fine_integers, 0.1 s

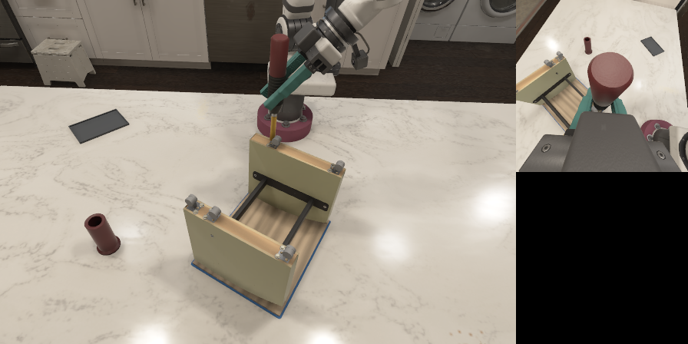R 298 -68 292, 10 -66 -75, -99 -16 0, 29. Camera 796 -96 610, -69 2 -72, -1 100 4
29762,-6849,29214,19569,-16645,7425,2939

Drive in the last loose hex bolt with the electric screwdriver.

29764,-6868,29012,19586,-16687,7430,13
